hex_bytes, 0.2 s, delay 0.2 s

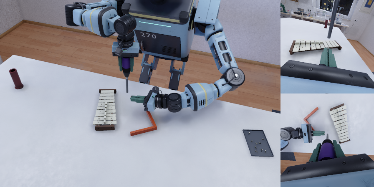R -62 697 953, -1 100 -4, -100 -1 7, 38. L -34 879 948, -93 17 32, 34 4 94, 2. Base. Camera 965, 0 67 75, 100 0 0

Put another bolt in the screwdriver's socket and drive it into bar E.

800800800800800800FC98067FD82180C81A7F1FFC800800800
